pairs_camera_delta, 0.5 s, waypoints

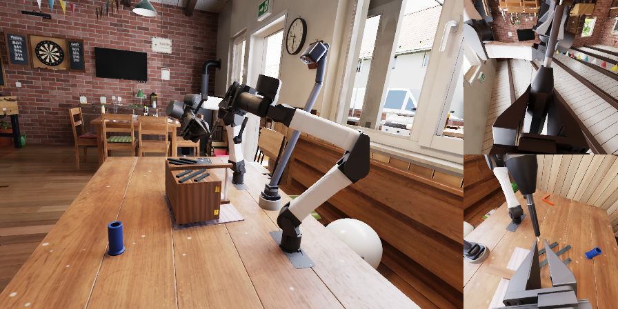R -96 -85 932, 42 66 -62, -71 -19 -68, 14. L -28 -174 882, -58 -39 72, -73 -14 -67, 34. Camera 483, 7 -97 -24

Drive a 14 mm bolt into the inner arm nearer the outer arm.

R: position x=-64 y=+30 z=+0 rotation rx=-8.7 ry=-5.9 rz=+13.3 | L: position x=-13 y=+3 z=-2 rotation rx=+1.1 ry=-2.4 rz=-2.8 grip=-11
